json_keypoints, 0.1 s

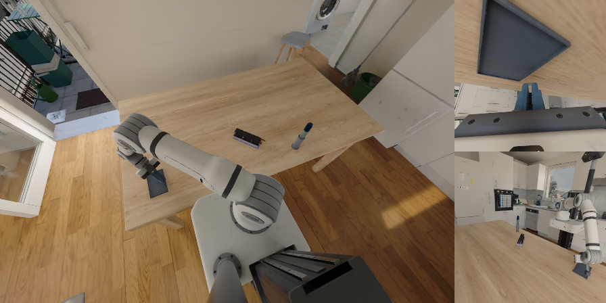R 394 351 803, -58 -42 -70, 63 -78 -5, 6. Base. Camera -13 127 1612, 48 -18 -86, -35 -94 0
{"arm": {"points": [462.9, 401.2, 887.1, 385.4, 360.7, 804.0, 401.7, 340.4, 802.7]}, "base": [0.0, 0.0, 0.000]}

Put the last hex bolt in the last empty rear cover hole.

{"arm": {"points": [475.8, 336.7, 898.5, 399.6, 315.5, 807.5, 411.9, 293.2, 806.0]}, "base": [-0.1, 0.0, 0.000]}
